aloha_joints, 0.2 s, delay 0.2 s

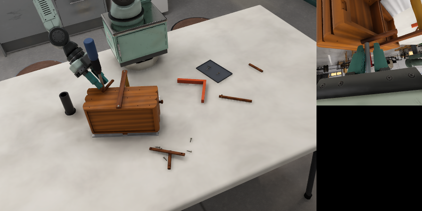R joints 101 54 53 128 21 19 -116, 328 -250 188, 61 41 -68, -56 83 1, 22. Camera 1240 -337 920, -67 22 -70, 39 92 -8
[1.771, 0.948, 0.923, 2.240, 0.365, 0.329, -2.023, 0.23]

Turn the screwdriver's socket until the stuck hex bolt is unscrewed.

[1.770, 0.948, 0.922, 2.239, 0.364, 0.330, -2.023, 0.23]
